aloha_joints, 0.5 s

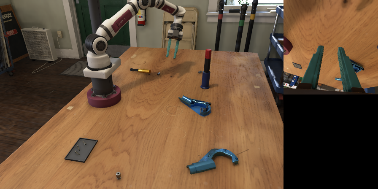R joints -55 54 61 -53 116 96, 283 303 144, -7 -54 -84, 97 17 -19, 29. Camera 508 -885 581, -29 82 -49, 95 30 -5
[-0.960, 0.947, 1.066, -0.918, 2.029, 1.676, 0.37]

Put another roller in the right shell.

[-1.064, 1.175, 0.879, -0.873, 2.115, 2.081, 0.40]
